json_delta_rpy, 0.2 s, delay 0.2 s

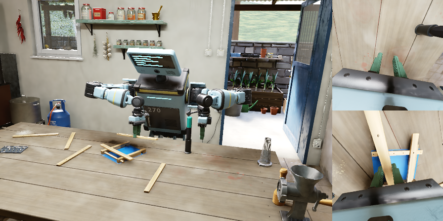R 422 -73 119, 19 2 -98, 94 -29 18, 24. L 451 330 173, 0 0 -100, -100 0 0, 30. Base. Camera 1840 442 691, -94 -22 -26, -24 97 3

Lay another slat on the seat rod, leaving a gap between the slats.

{"right": {"position": {"x": -7.7, "y": -14.0, "z": -15.2}, "rotation": {"roll": -0.4, "pitch": 3.4, "yaw": -4.0}, "grip": 0.00}}
